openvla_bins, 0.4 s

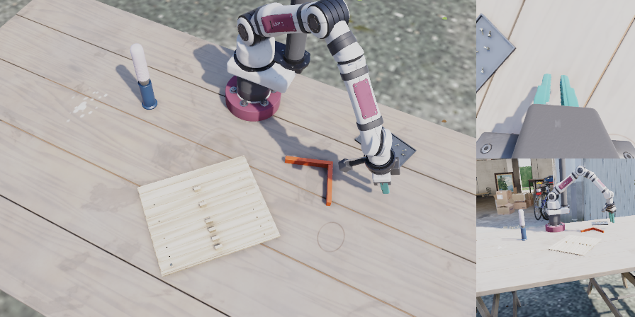R 380 71 1189, 35 44 83, -10 90 -43, 13. Camera 1091, 0 -56 -83

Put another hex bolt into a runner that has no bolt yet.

151 94 151 106 64 49 42
